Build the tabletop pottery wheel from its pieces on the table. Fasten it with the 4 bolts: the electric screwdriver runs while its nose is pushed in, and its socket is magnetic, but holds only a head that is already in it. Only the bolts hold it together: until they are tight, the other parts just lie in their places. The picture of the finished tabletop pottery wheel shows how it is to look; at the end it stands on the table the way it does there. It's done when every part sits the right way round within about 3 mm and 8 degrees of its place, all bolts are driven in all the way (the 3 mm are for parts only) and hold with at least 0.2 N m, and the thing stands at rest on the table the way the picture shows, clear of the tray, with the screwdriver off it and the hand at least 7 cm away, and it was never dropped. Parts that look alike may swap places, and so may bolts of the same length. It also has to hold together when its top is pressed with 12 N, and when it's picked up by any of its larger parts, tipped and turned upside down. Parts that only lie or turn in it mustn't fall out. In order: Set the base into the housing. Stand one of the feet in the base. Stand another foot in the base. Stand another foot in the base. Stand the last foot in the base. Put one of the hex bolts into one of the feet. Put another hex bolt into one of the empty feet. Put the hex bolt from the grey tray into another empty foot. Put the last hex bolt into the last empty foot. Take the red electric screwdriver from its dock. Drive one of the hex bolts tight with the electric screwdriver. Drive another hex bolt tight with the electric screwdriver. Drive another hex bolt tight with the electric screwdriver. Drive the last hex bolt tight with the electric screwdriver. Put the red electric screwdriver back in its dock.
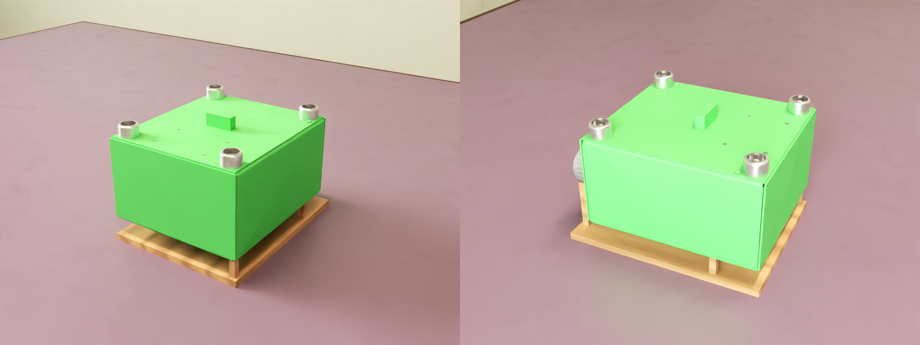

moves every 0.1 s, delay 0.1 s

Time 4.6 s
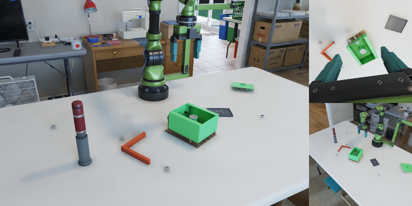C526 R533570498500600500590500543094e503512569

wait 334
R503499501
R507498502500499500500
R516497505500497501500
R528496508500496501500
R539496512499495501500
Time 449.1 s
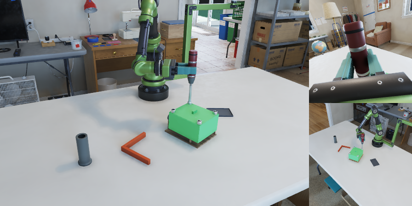C526 R545579495599498487487500401034e498516547

hold
R500504500
hold
hold
hold
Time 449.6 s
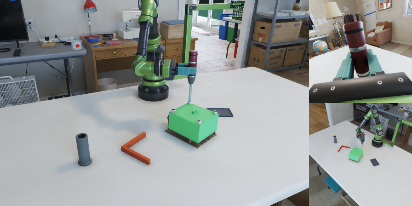C526 R545579495599498489489500401034e498517546

hold
hold
hold
hold
hold
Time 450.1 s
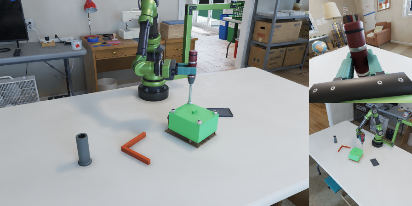C526 R545579495599498488488500401034e498517546

hold
hold
R500504501
hold
R500503501
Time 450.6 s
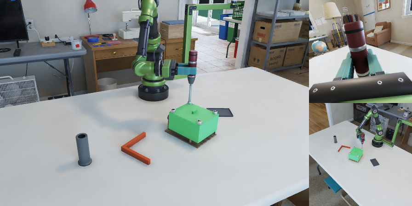C526 R545579495599498487487500401034e498517546

hold
hold
hold
R500504501
hold
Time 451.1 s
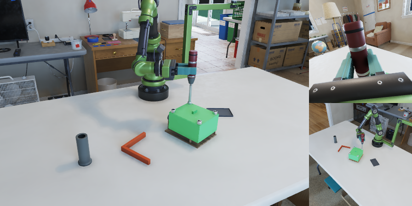C526 R545579495599498487487500401034e498517546

hold
hold
hold
Re505501497
hold
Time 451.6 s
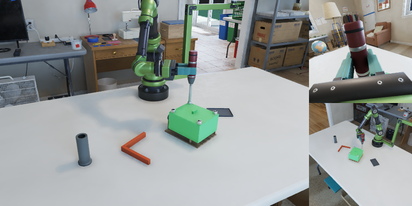C526 R545579495599498487487500401034e498517546

hold
hold
hold
hold
hold
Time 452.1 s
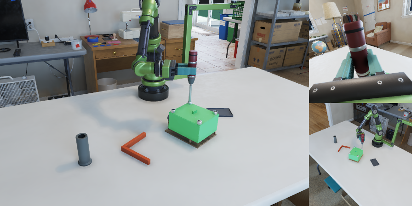C526 R545579495599498487487500401034e499517546

hold
hold
hold
hold
hold
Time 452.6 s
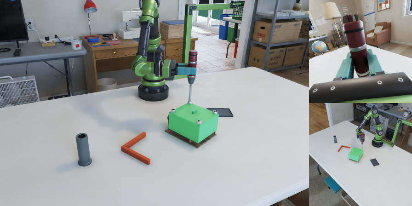C526 R545579495599498487487500401034e499517546

hold
hold
hold
hold
hold
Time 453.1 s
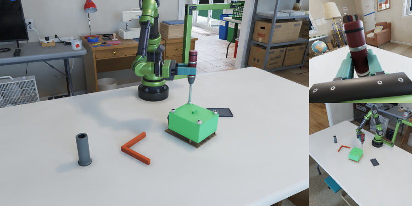C526 R545579495599498487487500401034e499517546

hold
hold
hold
hold
hold
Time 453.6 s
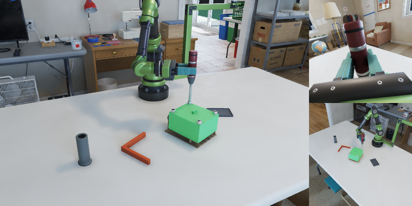C526 R545579495599498487487500401034e499517546

R500502501
hold
R500500501
R500497501
R500495501
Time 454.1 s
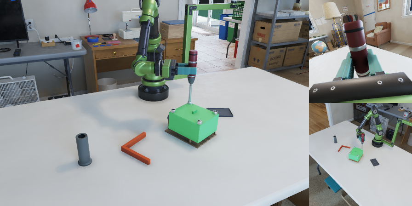C526 R545579495599498488488500401034e499516547

R500492500
R501490499
R503491497
R508492492
R515493486
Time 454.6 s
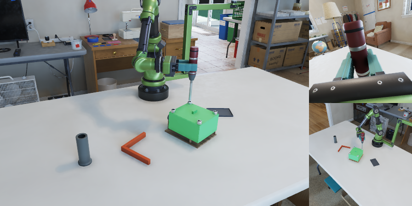C526 R546575495599499488488500401034e500515550

R523495479
R529497473
R531498470
R531499470499500500500
R527500475
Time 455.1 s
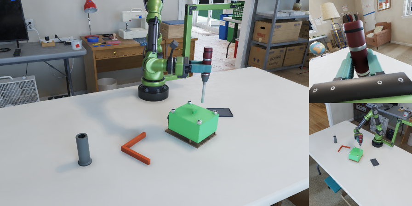C526 R560573481599499488488500401034e505519541

R521502481
R513503488500501500500
R506502494
R502501498
hold
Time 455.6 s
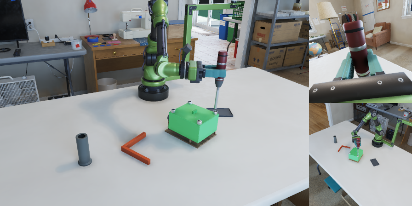C526 R568574474599499488488499401034e507521537

hold
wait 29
R500501499
R499503499
R499505499
R500505500
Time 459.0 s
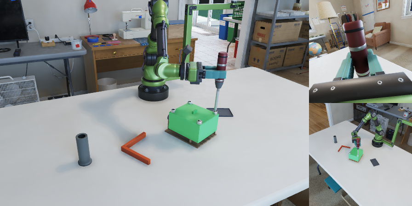C526 R568576473599499488488499401034e507522536

R500505500
R500505500
R500505500
R500506501
hold
